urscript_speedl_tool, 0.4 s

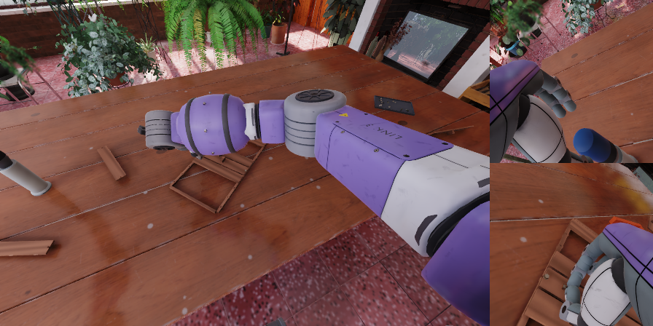R -122 449 413, 3 100 6, 49 -6 87, 0, tips 18 40 105, 20 53 107, 6 45 63, -10 43 56. L -589 234 303, 2 100 0, 63 -1 -77, 58, tips 15 -10 124, 21 -83 125, 4 -83 125, -13 -84 122. Base. Head -23 50. Camera 478, 0 77 64, 100 0 0

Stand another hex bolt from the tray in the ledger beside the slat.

speedl(in_tool([0.000, -0.006, 0.022, 0.00, 0.00, 0.00]), a=5) # right
rq_move(255) # right
set_thumb([0.000, 0.000, 0.000]) # right
set_index([0.000, 0.000, 0.000]) # right
set_middle([0.000, 0.000, 0.000]) # right
set_ring([0.000, 0.000, 0.000]) # right
speedl(in_tool([0.000, 0.000, 0.000, 0.00, 0.00, 0.00]), a=5) # left
rq_move(101) # left
set_thumb([0.000, 0.000, 0.000]) # left
set_index([0.000, 0.000, 0.000]) # left
set_middle([0.000, 0.000, 0.000]) # left
set_ring([0.000, 0.000, 0.000]) # left
set_base([0.000, 0.000, 0.000])
set_head([0.00, 0.00])
